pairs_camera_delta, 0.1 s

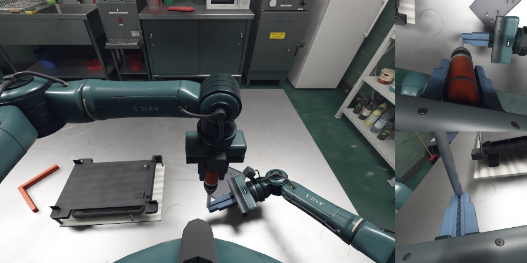R 42 225 564, -94 35 -1, -26 -67 70, 2. L 32 98 436, -1 71 70, 100 -1 3, 34. Base. Head 0 44. Camera 1387, 0 -72 -69

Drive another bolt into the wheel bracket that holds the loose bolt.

R: position x=-1 y=-1 z=-1 rotation rx=-1.0 ry=-3.5 rz=+3.6 grip=+2 | L: position x=+0 y=+2 z=+2 rotation rx=-0.4 ry=+0.1 rz=+0.0 grip=-10 | base forward=+0 left=+0 turn_left=+0.0
